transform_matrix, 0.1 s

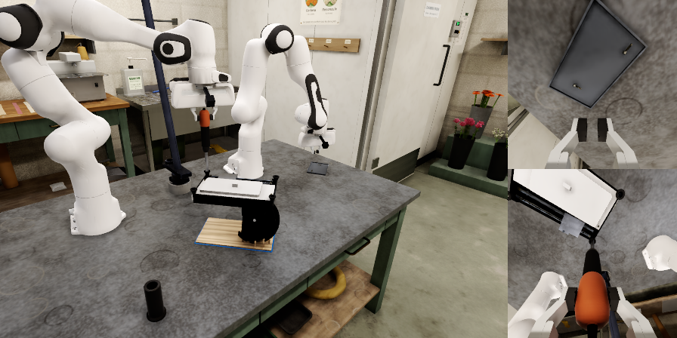R 290 -31 402, 3 -1 -100, -34 -94 0, 34. L 207 701 85, 1 0 -100, -42 -91 0, 12. Camera 1133 -550 649, -69 60 -41, 65 76 2
right matrix: 0.939 -0.343 0.026 0.290 -0.343 -0.939 -0.011 -0.031 0.028 0.002 -1.000 0.402; gripper: 0.034
left matrix: 0.906 -0.423 0.005 0.207 -0.423 -0.906 0.002 0.701 0.004 -0.004 -1.000 0.085; gripper: 0.012

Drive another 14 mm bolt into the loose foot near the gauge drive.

right matrix: 0.939 -0.343 0.026 0.290 -0.343 -0.939 -0.010 -0.031 0.028 0.001 -1.000 0.402; gripper: 0.000
left matrix: 0.910 -0.414 0.005 0.207 -0.414 -0.910 0.002 0.702 0.004 -0.004 -1.000 0.085; gripper: 0.015
